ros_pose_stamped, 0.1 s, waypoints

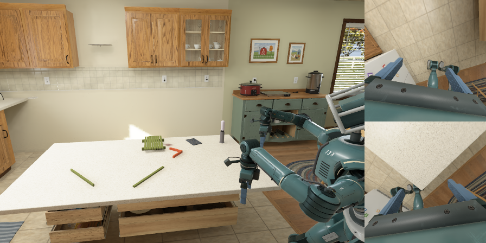R 433 -310 1011, 0 0 -100, 0 -100 0, 110. L 431 310 1008, 0 0 -100, -1 -100 0, 110. Base. Camera 323 1174 1568, 41 -87 -29, -91 -42 0
right_pose: {position: {x: 0.4328, y: -0.3097, z: 1.0109}, orientation: {x: 1.000, y: -0.001, z: 0.002, w: 0.001}}
right_gripper: {position: 0.1100}
left_pose: {position: {x: 0.4306, y: 0.3095, z: 1.0082}, orientation: {x: 1.000, y: -0.005, z: -0.002, w: 0.002}}
left_gripper: {position: 0.1097}
base: {forward: 0.0000, left: 0.0000, turn_left: 0.000}

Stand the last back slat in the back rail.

right_pose: {position: {x: 0.4331, y: -0.3098, z: 1.0109}, orientation: {x: 1.000, y: -0.003, z: 0.001, w: 0.000}}
left_pose: {position: {x: 0.4309, y: 0.3090, z: 1.0079}, orientation: {x: 1.000, y: -0.005, z: -0.002, w: 0.002}}
base: {forward: 0.0269, left: 0.0183, turn_left: -0.002}
